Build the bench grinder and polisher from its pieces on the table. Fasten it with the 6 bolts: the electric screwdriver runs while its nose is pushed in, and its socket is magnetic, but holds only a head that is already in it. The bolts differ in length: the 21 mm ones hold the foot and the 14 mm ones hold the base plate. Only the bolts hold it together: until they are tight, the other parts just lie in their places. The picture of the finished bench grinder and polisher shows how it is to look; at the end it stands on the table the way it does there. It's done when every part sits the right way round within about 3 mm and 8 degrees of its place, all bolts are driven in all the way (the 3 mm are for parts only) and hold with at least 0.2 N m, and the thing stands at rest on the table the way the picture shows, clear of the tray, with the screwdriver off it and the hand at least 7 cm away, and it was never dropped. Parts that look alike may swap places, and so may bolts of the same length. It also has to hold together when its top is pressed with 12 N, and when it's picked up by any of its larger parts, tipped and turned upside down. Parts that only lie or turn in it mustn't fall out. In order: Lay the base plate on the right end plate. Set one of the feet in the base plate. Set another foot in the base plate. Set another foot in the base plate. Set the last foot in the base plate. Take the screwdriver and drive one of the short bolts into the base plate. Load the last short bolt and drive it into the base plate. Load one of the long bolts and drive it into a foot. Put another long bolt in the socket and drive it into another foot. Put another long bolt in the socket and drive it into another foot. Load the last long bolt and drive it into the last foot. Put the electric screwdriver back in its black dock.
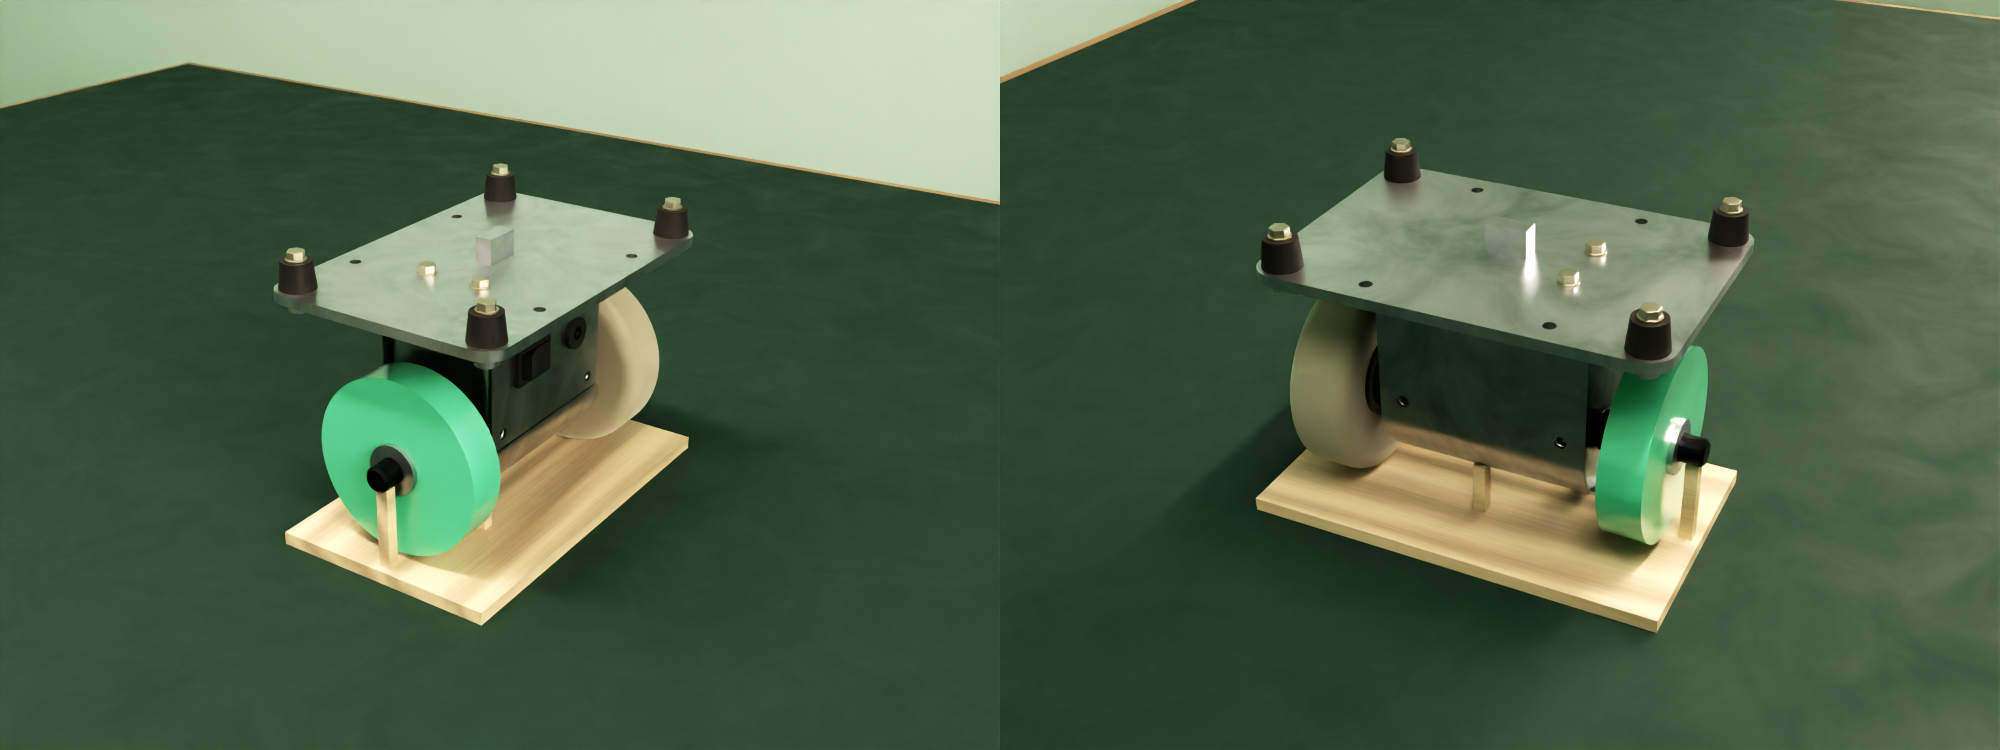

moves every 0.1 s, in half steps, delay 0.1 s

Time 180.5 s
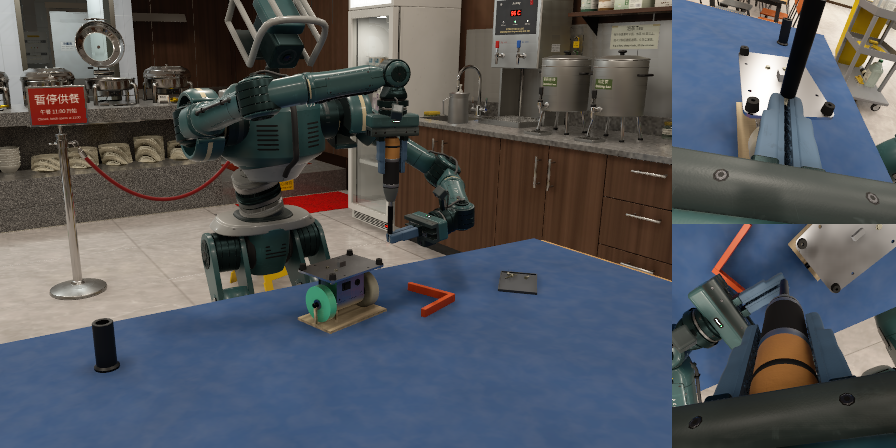C515 R532568611500600500403500475037e459525595 L531607611414513451451500587003e577586712

hold
hold
hold
hold
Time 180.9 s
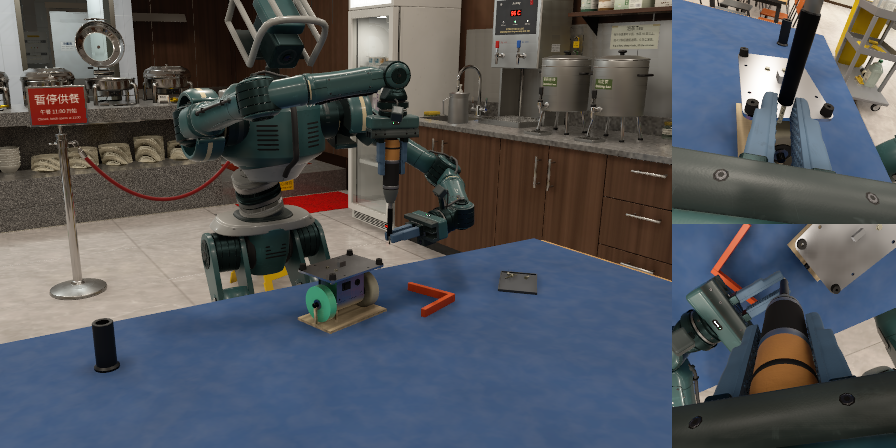C515 R532569611499600500403499474037e459525595 L531606611414513451451500587013e577586712

R500492500
R500490500 L501502501
R500486500 L505500503
R497484494 L512500508
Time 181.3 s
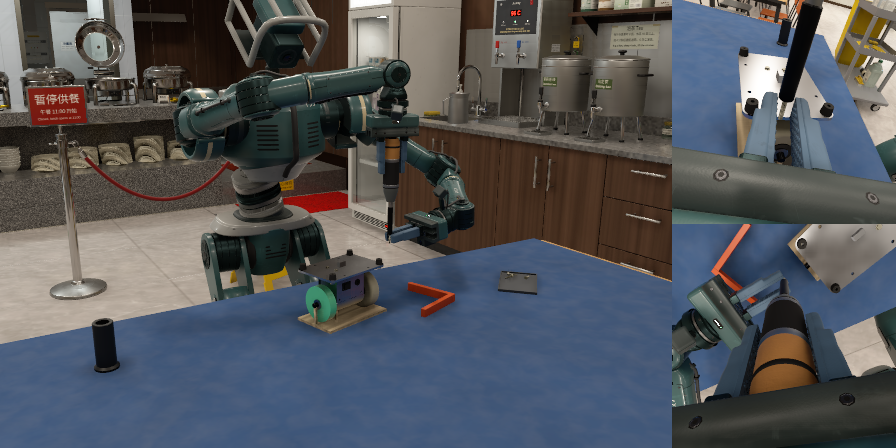C515 R532568611500600500403500475037e459525595 L531607611414513451451500587013e577586712

R491482487 L522498513501500499500
R484488476 L534500517507498493500
R479498468 L550506523513498488503
R477508462 L565512531517498483500
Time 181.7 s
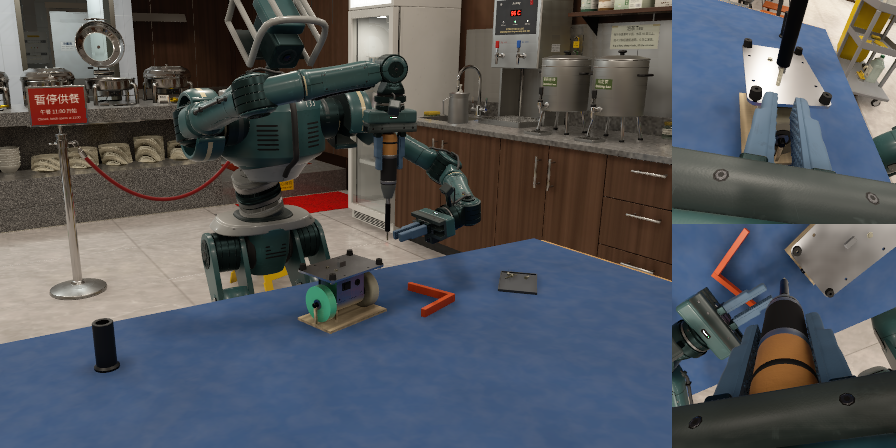C515 R529565607500600500403500475037e458523594 L537607615415518451450499587013e579583715

R477512462 L577516535521498479500
R482514471 L586520542525498475500
R488512481 L590524543530496471500
R493508493 L591526542529494469500
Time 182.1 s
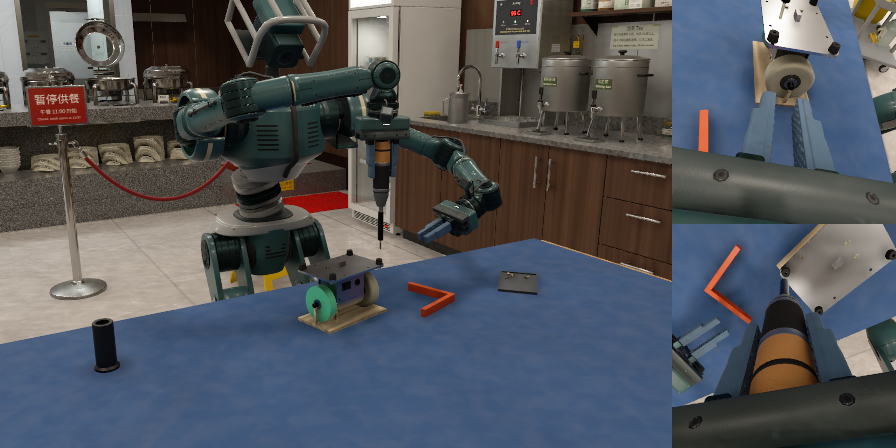C515 R525569600500600500403500475037e452525589 L555611623421541455448492585016e582574720

L591526542529494469500
L593526541529492469500
L594524539529492469500
L593526541529492469500
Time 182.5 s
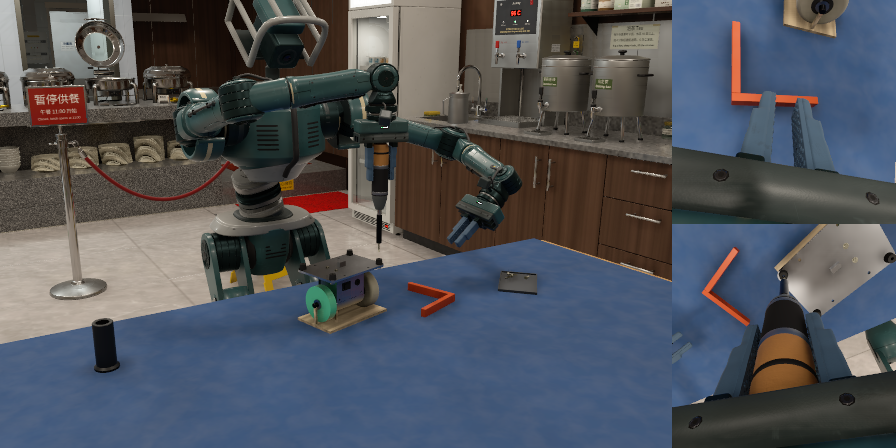C515 R525570599500600500403500475037e451526589 L575617632436567463440487579016e585567723

L593530541527492468500
L593532541526490466500
L594534542526490466500
L595534541524490467500
